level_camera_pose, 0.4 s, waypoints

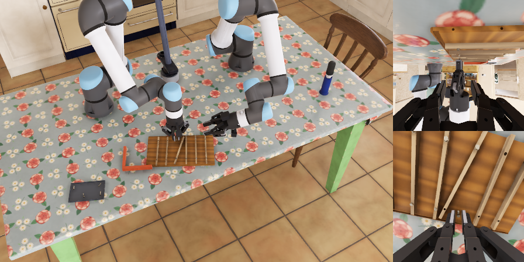R -114 1346 1217, 1 100 -1, -97 0 -26, 12. L 34 1298 1221, -93 37 0, 0 -1 -100, 48. Camera 2151, -1 73 68, 100 1 0
R472836554501600499403500474012 L509825555407537500500499400048

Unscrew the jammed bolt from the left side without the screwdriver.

R471836555500600499409500541012
